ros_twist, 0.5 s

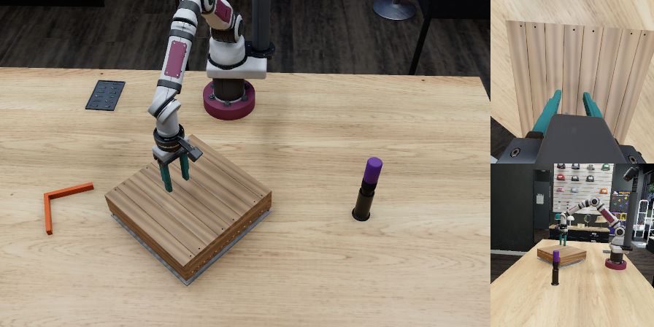R 453 -95 134, 0 0 -100, -74 68 0, 43. Camera 1241 123 1080, -67 -4 -74, -5 100 -1

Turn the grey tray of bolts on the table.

twist: {linear: {x: -0.174, y: -0.128, z: 0.031}, angular: {x: 0.00, y: 0.01, z: -0.31}}
gripper: {position: 0.030}
